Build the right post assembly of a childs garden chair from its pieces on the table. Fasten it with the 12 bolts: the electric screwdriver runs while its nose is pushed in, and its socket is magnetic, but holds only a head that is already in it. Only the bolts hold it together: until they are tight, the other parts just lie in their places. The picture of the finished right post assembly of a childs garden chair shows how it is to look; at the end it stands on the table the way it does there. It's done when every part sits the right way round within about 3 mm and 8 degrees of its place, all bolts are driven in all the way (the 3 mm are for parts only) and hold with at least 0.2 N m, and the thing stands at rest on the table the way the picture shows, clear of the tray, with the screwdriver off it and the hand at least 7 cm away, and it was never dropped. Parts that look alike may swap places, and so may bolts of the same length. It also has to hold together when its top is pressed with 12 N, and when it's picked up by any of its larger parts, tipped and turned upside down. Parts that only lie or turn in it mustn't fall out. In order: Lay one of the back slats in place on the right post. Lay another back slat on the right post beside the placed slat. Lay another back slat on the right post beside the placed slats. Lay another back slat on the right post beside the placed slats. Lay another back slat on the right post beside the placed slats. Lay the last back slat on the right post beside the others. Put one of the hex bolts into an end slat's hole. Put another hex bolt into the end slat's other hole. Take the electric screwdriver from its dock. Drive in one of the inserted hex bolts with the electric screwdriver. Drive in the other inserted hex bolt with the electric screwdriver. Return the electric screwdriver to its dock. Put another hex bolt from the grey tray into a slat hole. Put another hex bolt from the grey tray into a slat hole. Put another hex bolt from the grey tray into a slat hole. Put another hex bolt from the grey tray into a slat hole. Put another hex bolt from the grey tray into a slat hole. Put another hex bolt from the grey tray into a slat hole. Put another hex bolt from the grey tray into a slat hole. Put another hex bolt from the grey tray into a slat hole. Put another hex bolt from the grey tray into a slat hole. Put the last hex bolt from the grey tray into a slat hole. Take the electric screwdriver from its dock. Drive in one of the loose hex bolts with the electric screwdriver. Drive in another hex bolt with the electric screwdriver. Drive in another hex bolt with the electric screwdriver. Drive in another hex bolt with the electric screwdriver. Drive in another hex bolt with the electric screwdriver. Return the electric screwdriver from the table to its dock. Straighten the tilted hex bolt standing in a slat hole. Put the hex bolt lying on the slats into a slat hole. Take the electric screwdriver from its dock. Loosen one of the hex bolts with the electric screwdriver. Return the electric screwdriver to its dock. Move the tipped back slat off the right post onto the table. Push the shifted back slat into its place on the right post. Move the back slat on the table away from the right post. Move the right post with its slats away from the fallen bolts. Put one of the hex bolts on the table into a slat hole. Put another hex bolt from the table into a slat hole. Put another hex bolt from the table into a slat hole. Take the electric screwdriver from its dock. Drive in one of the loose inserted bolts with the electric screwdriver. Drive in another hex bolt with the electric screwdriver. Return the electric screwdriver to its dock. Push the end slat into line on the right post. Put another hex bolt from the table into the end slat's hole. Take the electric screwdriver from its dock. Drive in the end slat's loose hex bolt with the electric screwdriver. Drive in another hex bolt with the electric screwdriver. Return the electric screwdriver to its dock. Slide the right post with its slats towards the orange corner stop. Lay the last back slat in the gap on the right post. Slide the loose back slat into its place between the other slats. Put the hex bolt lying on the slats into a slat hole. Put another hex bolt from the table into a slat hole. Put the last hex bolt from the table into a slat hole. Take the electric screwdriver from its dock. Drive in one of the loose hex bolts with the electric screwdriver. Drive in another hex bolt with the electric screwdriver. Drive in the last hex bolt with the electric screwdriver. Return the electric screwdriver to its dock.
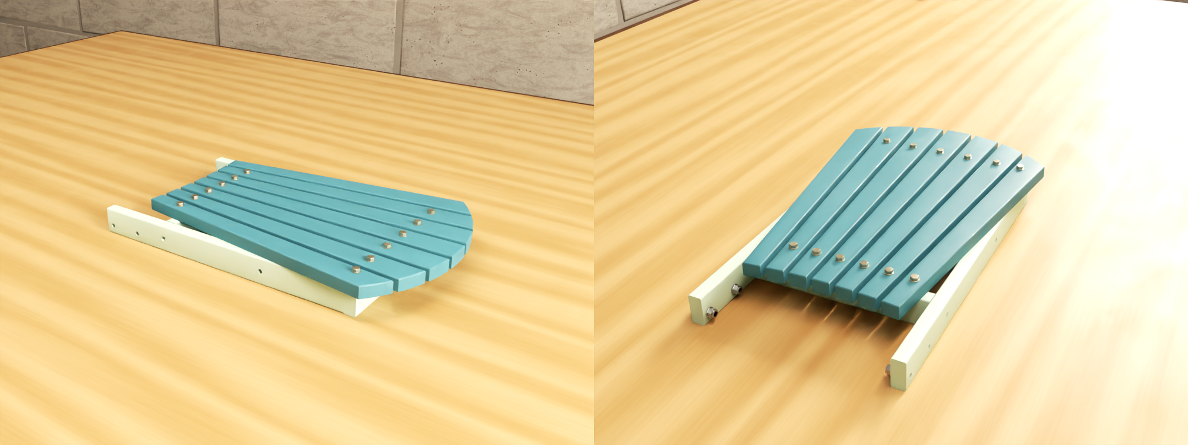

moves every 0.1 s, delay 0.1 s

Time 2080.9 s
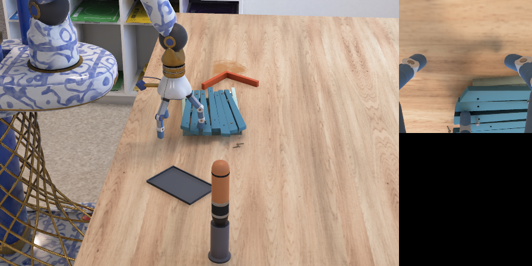C529 R484716653500600500555500583116t500434647i557533647m442533646e442584665

hold
hold
hold
Rm505498501
hold
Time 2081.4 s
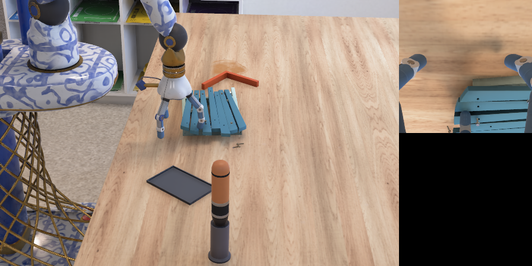C529 R484716653500600500555500583116t500434647i557533647m442533646e442584665

hold
hold
hold
hold
Rm505497501
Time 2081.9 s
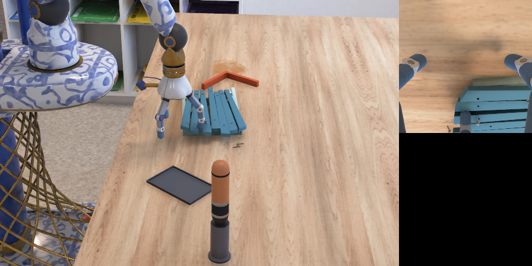C529 R484716653500600500555500583116t500434647i557533647m442533647e442584665

hold
hold
R499500500
R498500500
Rm506497501
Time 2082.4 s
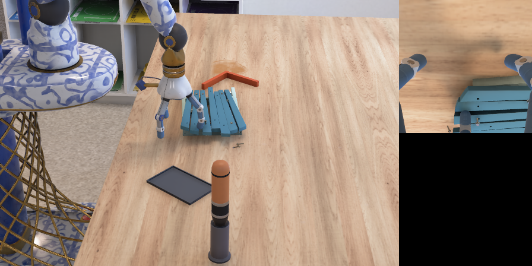C529 R484716653500600500555500583116t500434647i557533647m442533647e441584665

R498500500
hold
hold
hold
Rm505498501
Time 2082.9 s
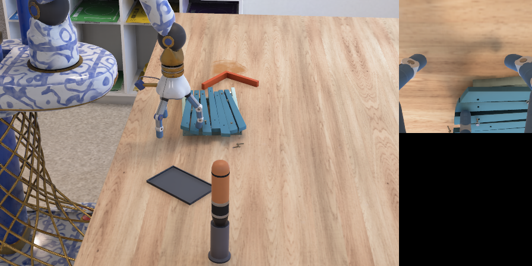C529 R483716653500600500555500583115t500434647i557533647m443533647e441584665

hold
hold
Rm504498501
hold
hold
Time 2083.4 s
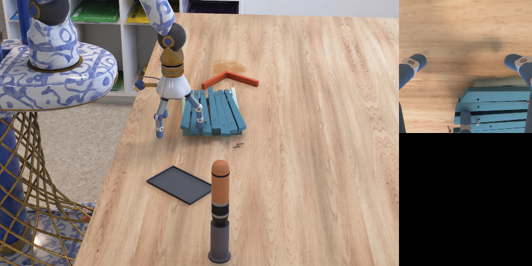C529 R483716653500600500555500583115t500434647i557533647m444533647e441584665

hold
hold
Rm503498501
hold
hold
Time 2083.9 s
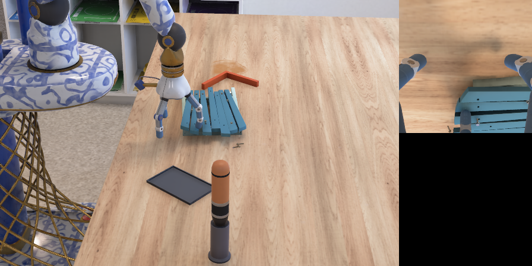C529 R483716653500600500555500583115t500434647i557533647m443533647e441584665

hold
hold
hold
Rm503498500
R499501500
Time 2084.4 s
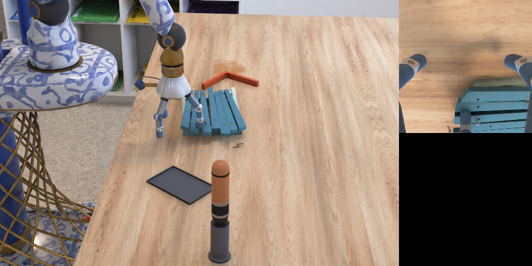C529 R483716653500600500555500583115t500434647i557533647m443533647e441584665

hold
R499501500m502499501
hold
hold
hold
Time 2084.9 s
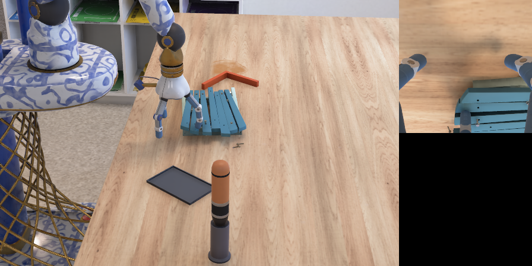C529 R483716653500600500555500583116t500434647i557533647m443533647e441584665

hold
hold
hold
hold
hold
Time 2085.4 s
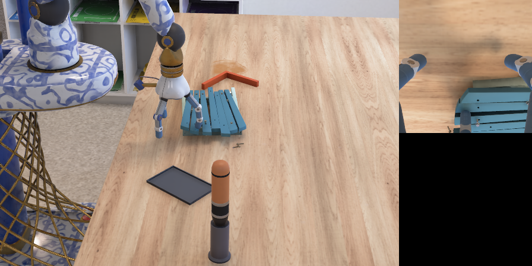C529 R483716653500600500555500583116t500434647i557533647m443533647e441584665

hold
hold
hold
hold
hold
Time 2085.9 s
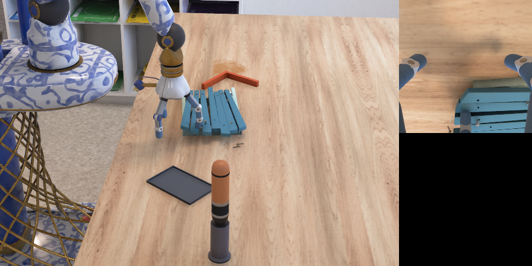C529 R483716653500600500555500583116t500434647i557533647m443533647e441584665

Rm502498500
hold
hold
R499501500
hold
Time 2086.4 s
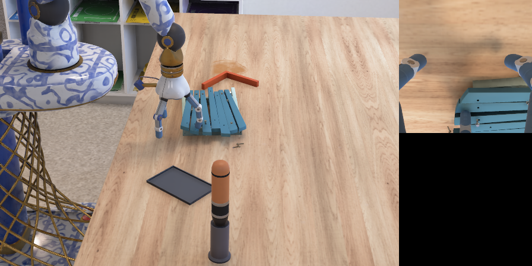C529 R483716653500600500555500583116t500434647i557533647m443533646e441584665

R499501500
R499501500m503498501
hold
hold
hold
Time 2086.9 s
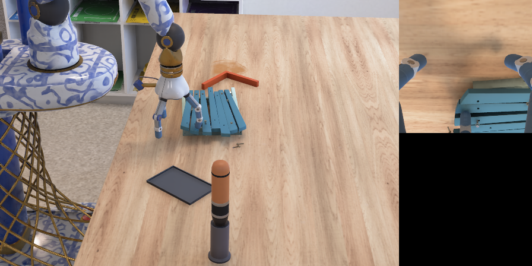C529 R482716653500600500555500583116t500434647i557533647m442534646e441584665

Rm504497502
hold
hold
hold
Rm504497501
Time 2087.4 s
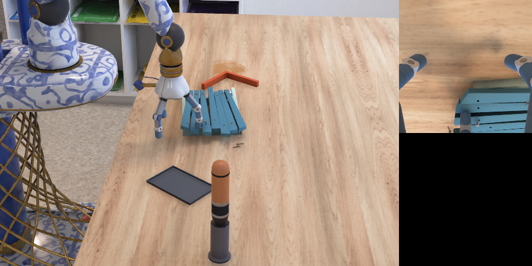C529 R482716653501600500555500583116t500434647i557533647m442533647e441584665

hold
hold
hold
hold
Rm505497501
